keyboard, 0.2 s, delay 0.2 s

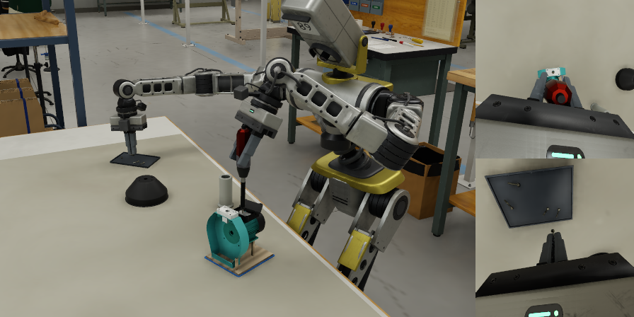R -352 660 1678, 7 99 -10, 98 -9 -19, 3. L 6 452 1109, -43 88 -23, -46 0 89, 30. Base. Camera 724, 0 38 93, 100 -1 0

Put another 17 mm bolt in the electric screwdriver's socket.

R> d21 r13 s39 k3 e11 l6 z3 L> a31 r21 w25 x10
